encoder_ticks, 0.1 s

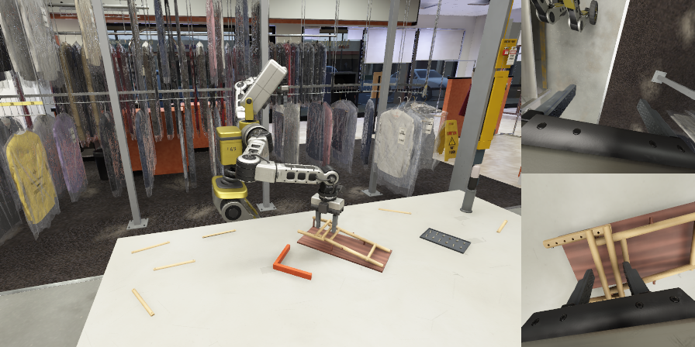R joints 96 118 -104 109 84 -83 -49, 209 -558 65, 1 0 -100, 65 -76 1, 52. L joints -7 129 24 77 127 -109 6, 361 439 416, 0 0 -100, -1 100 0, 110. Torso joints 334. Base. Camera -260 -1431 630, 23 91 -34, 97 -25 -2
3145,3394,866,3285,3008,1105,1485,52,1965,3520,2321,2930,3497,805,2111,110,334,0,0,2048

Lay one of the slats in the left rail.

3143,3397,889,3289,3015,1085,1485,52,1965,3520,2320,2930,3497,805,2111,110,334,0,0,2048
